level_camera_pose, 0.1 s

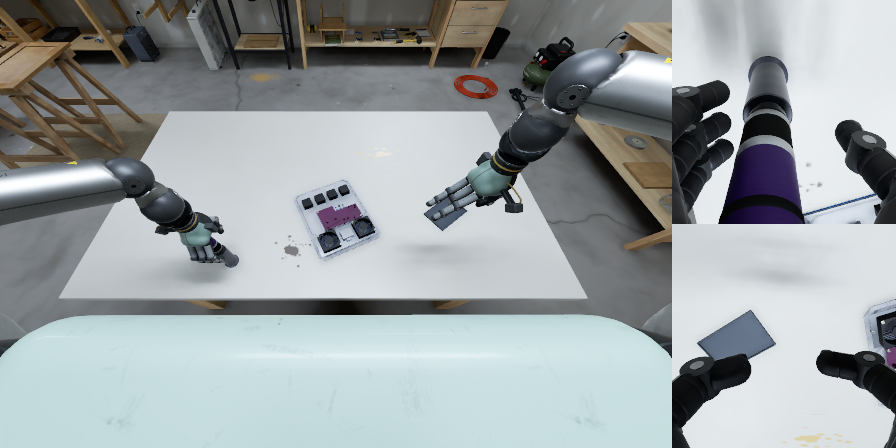R 341 482 327, 0 100 -1, -99 0 -17, 40, tips 0 -30 129, 23 103 129, 0 28 131, -23 96 135. L -367 627 288, 1 100 7, 0 -7 100, 72, tips 0 46 145, 23 -44 147, 0 -45 147, -23 -44 147. Base. Head 0 60. Camera 750, 0 87 50, 100 0 0
R585620332500600499401500483040t500500500i500500500m500500500r500500500 L408657322501600507500493600072t500500500i500500500m500500500r500500500 B500500500 E500500

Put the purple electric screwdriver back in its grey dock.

Rt500501500r500504496 L409653322501600507500493600072i500501501m500501500
